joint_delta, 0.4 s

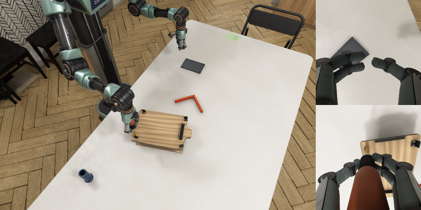R joints 20 26 79 25 -99 -109, 517 -421 197, 2 -1 -100, -24 97 -2, 18, tips 0 -22 145, 12 15 146, -12 13 146. L joints 1 3 100 3 -101 -40, 422 254 135, 0 0 -100, -76 66 0, 11, tips 0 14 130, 12 -14 131, -12 -14 131. Torso joints 870. Base. Camera 909 -742 1088, -32 45 -83, 85 52 -5

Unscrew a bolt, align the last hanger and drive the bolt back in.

R499497492498506497485t500531485i500475487m500474487 L502499499499499500499i500500500m500501500 B500500500
